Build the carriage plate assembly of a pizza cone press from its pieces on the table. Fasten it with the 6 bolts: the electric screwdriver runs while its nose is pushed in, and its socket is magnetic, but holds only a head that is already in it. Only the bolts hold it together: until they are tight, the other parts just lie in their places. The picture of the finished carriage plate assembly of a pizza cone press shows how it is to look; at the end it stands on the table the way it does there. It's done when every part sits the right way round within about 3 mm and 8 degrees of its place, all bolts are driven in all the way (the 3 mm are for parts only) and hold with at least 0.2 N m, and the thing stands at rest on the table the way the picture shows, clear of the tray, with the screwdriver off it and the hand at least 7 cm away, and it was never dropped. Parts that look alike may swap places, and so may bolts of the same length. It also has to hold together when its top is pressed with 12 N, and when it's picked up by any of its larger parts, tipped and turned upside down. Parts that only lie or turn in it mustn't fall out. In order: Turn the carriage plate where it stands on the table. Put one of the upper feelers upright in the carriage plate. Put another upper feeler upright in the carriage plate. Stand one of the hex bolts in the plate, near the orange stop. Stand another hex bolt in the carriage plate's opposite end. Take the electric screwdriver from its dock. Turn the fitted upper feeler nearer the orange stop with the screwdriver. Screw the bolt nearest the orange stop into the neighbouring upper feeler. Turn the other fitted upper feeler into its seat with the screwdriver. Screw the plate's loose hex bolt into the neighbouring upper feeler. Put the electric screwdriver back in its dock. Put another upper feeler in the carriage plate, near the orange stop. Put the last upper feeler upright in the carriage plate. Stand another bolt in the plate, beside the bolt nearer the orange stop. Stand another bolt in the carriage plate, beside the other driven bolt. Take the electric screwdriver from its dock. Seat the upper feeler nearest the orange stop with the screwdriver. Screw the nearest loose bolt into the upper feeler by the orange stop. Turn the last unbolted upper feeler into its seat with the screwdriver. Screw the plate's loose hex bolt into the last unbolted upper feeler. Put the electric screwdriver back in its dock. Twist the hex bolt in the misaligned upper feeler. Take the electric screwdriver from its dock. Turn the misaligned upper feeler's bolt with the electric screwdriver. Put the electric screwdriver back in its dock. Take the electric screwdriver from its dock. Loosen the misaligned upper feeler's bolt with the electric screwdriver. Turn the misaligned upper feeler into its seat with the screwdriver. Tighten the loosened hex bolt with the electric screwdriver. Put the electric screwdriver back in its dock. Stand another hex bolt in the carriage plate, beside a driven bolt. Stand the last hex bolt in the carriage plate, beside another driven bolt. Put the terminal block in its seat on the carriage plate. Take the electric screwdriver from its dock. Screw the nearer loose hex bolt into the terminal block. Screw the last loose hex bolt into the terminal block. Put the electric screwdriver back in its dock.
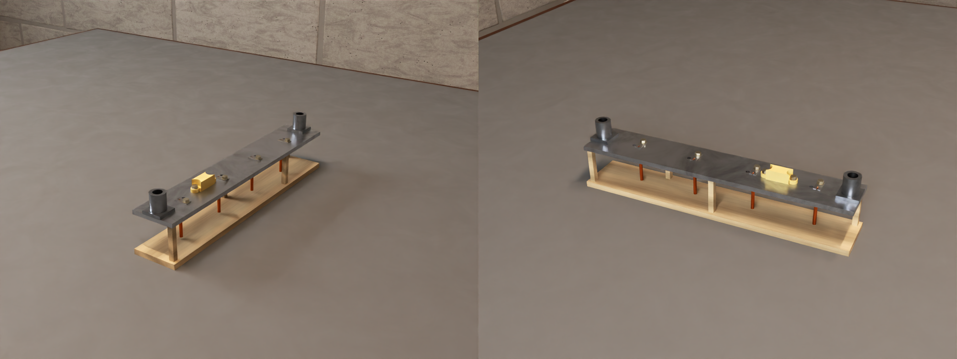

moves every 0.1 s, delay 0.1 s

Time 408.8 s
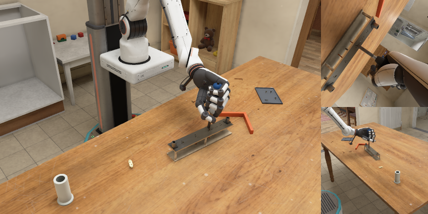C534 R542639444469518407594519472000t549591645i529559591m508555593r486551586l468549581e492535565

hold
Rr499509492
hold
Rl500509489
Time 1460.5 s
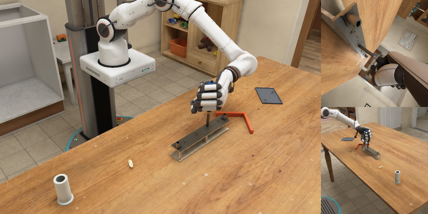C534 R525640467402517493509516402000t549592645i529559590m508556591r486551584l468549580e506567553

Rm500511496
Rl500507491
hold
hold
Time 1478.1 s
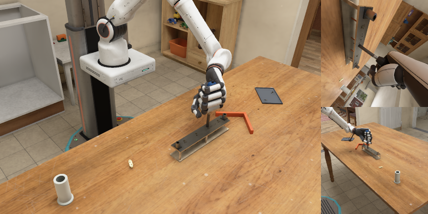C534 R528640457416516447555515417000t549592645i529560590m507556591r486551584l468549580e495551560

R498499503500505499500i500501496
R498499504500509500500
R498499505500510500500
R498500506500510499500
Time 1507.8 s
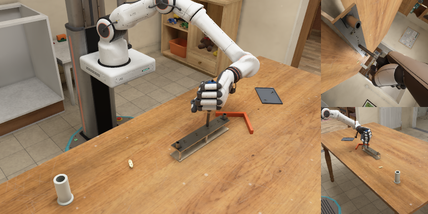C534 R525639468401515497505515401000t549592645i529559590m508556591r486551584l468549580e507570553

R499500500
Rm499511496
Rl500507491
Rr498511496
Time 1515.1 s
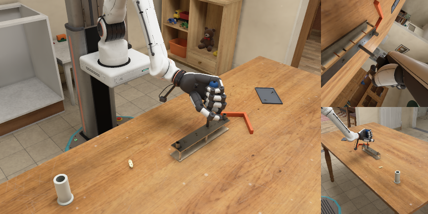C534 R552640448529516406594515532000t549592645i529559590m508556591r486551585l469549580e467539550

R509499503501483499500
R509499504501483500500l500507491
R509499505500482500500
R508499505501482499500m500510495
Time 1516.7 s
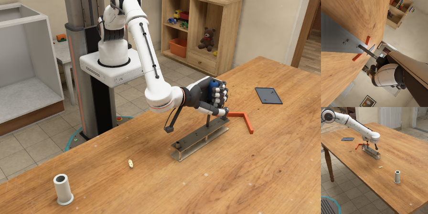C534 R567640463597515481517514597000t549592645i529559590m508556591r486551584l469549580e468566523

R502498510500483500500
R501498509500484500500
R500498506500490500500r499511496
hold
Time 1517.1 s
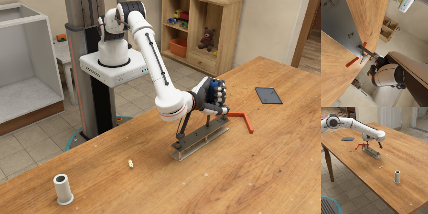C534 R567640469599516506491514599000t549592645i529559590m508556591r486551584l469549580e472578518

hold
hold
hold
R500499501500500501500
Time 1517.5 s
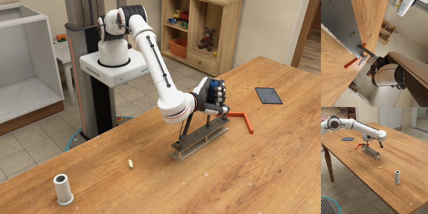C534 R567640469598515509489514598000t549592645i529559590m508556591r486551584l469549580e473580517

Rm500511496
hold
R500498501500500501500
hold
hold
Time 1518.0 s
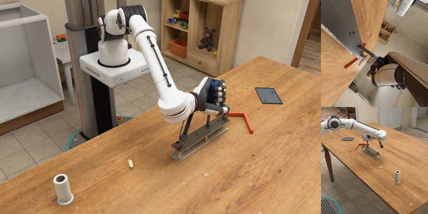C534 R568640469598516509488514598000t549592645i529559590m508556591r486551584l469549580e473580517

hold
Rr498510496
Rm499511496
hold
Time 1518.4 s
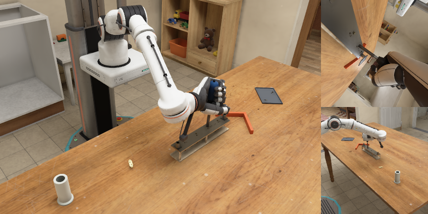C534 R568640469598516509488514598000t549592645i529559590m508556591r486551584l469549580e473580517

Rl499507491
hold
hold
hold
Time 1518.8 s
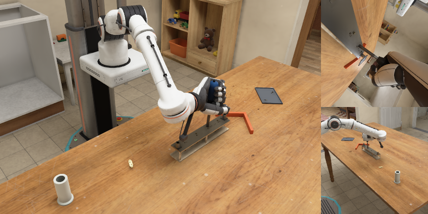C534 R568640469598515509488514598000t549592645i529559590m508556591r486551584l468549580e473580517

Rl500507491
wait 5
R499498500
R499497500
R499495499500502502500l501507491
R499493498499505502500
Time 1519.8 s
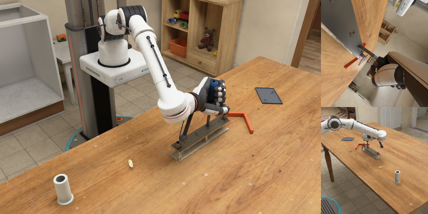C534 R568640469598515509489514598000t549592645i529559590m508556591r486551585l468549580e473581517

R499494496499509502500
R498498494499513502500l500507491
R497498493499515501500
R496498494499515501500
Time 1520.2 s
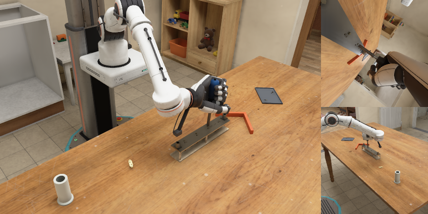C534 R568638466598516493504515599000t549592645i529559590m508556591r486551585l469549580e471572520

R495498494500515502500
R495498494500515502500
R495498495500515502500
R496498495500514502500
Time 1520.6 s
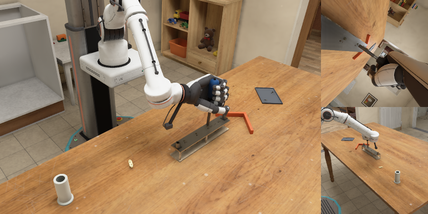C534 R566638461594516471527516595000t549592645i529559590m508556591r486551585l469549580e467561525

R495498494500514502500
R495498494500514502500
R494498495500514501500
R494498495500514501500
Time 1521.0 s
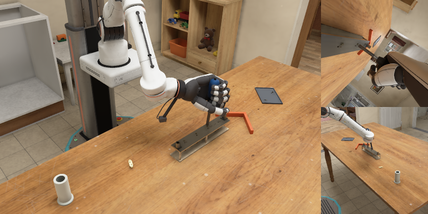C534 R565638457586516451546517587000t549592645i529559590m508556591r486551585l469549580e465553531

R493499496500514501500
R493499497501514501500r499510496
R493498497501515501500
R493497496500515501500
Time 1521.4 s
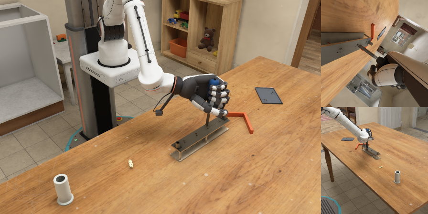C534 R562639454575517436562517577000t549592645i529559590m508556591r486551585l469549580e464547537

R494498497500514501500
R494499497501514501500
R492499497501514500500
R491498497501514500500
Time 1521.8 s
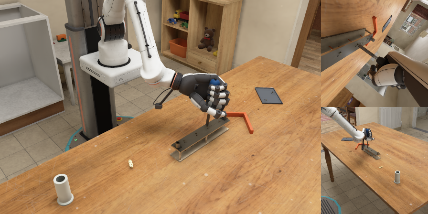C534 R558638451557517420578517560000t549592645i529559590m508556591r486551585l469549580e464543543

R491498498500514501500
R492498499500514501500
R493499499501514500500
R493498499501514500500
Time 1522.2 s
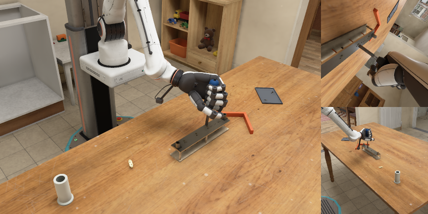C534 R554639448539517410589518542000t549592645i529559590m508556591r486551585l469549580e465539549

R492498500500515500500
R492499500500515500500
R493499500500514500500
R493498500500514500500
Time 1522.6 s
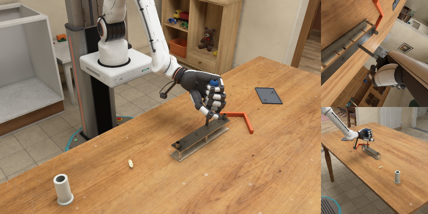C534 R549639447519517403596517522000t549592645i529559590m508556591r486551585l469549580e467537553

R493498501500514500500l499507491
R493498501501514500500
R492498502501515500500
R491498503500515500500
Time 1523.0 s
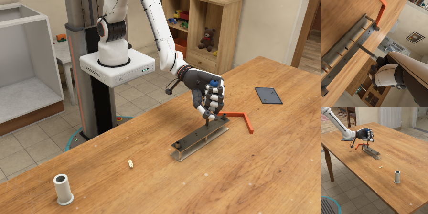C534 R545639446498517401598517501000t549592645i529559590m508556591r486551585l468549580e470537557

R492498503500514500500l500507491
R493498503500514500500
R493498503500515500500
R493499504500515500500
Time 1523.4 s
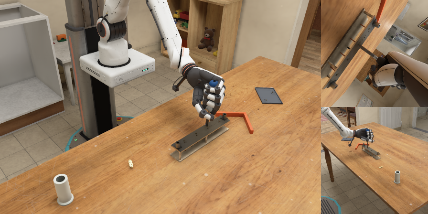C534 R541639447477517404596518480000t549592645i529559590m508556591r486551585l468549580e474537560

R493498504500515500500r498510495
R493497504500515500500
R493497504500515499500l501507491
R493497505500515499500
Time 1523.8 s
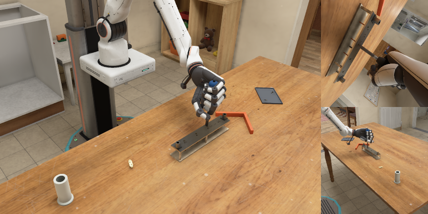C534 R536639449457517411590518460000t549592645i529559590m508556591r486551584l468549580e478539561

R494497505499515500500
R494497506499515500500l500507491
R494497507500514500500
R494496507500514500500
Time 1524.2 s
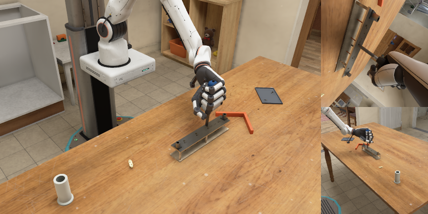C534 R532639452439517422579517442000t549592645i529559590m508556591r486551584l468549580e484541562

R495497506500515500500
R497498506500515500500r499510496
R497497507499515500500
R496497507499515500500
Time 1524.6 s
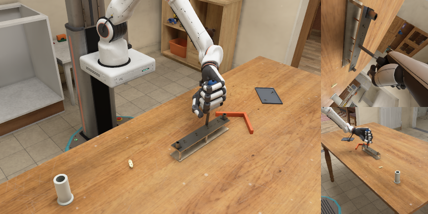C534 R529639455424517437565518426000t549592645i529559590m508556591r486551584l468549580e489545561

R496498507500515499500
R497498506500515499500
R497497506499515500500
R497498506499515500500
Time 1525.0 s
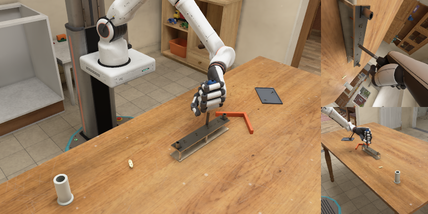C534 R527639459412517455547518414000t549592645i529559590m508556591r486551584l468549580e495551560

R497498507499515500500
R498498507500515500500
R499498507500515500500
R500498507499514500500
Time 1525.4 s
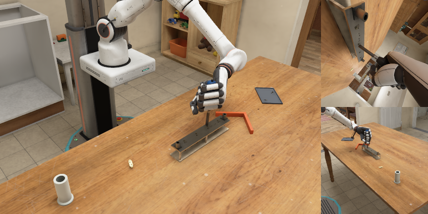C534 R525639463405517475527518405000t549592645i529559590m508556591r486551584l468549580e501558557

R501498507499514500500m500511496
R501497506499513500500
R500497503499509500500
R499497501500506500500
